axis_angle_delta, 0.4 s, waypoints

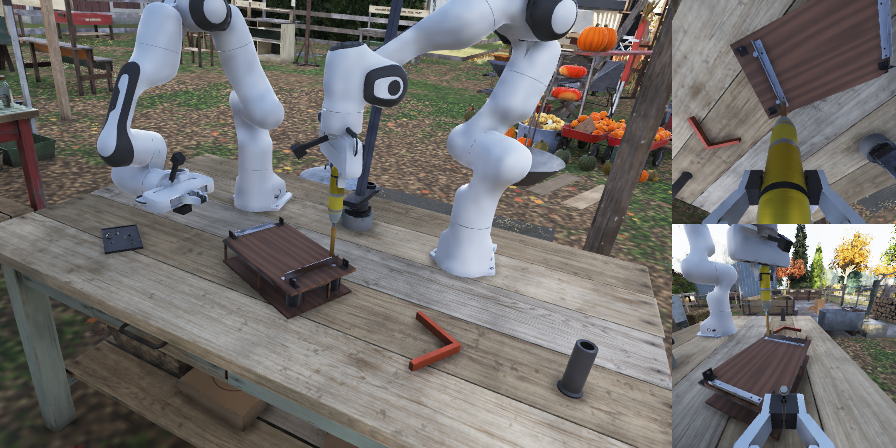R 437 -258 171, 0 100 0, 100 0 0, 2. L 375 94 293, 0 1 -100, -72 -70 -1, 34. Camera 1264 510 648, -82 -38 -43, -45 89 8

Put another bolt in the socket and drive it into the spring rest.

right position: 0.0 14.0 1.7; gripper: 0.0
left position: 2.5 -4.9 6.7; rotation: 0.00 -0.06 -1.00 1.3; gripper: 0.0
